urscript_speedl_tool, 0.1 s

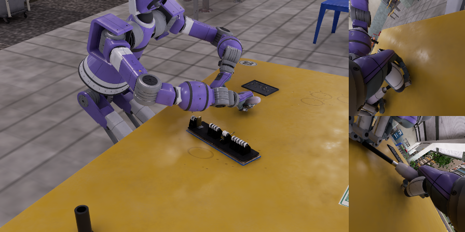R 297 901 1676, 52 84 11, 50 -41 76, 0, tips 35 64 102, 20 38 67, 5 37 67, -10 34 61. L 174 907 1769, 18 95 -24, 79 0 61, 0, tips 20 -41 106, 20 -53 107, 7 -45 63, -10 -43 55. Base. Camera 905, -2 48 88, 100 3 0

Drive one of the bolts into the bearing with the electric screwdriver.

speedl(in_tool([0.005, -0.004, 0.008, 0.00, 0.00, 0.00]), a=5) # right
rq_move(255) # right
set_thumb([0.000, 0.000, 0.000]) # right
set_index([0.000, 0.000, 0.000]) # right
set_middle([0.000, 0.000, 0.000]) # right
set_ring([0.000, 0.000, 0.000]) # right
speedl(in_tool([0.000, 0.000, 0.000, 0.00, 0.00, 0.00]), a=5) # left
rq_move(255) # left
set_thumb([0.000, 0.000, 0.000]) # left
set_index([0.000, 0.000, 0.000]) # left
set_middle([0.000, 0.000, 0.000]) # left
set_ring([0.000, 0.000, 0.000]) # left
set_base([0.000, 0.000, 0.00])
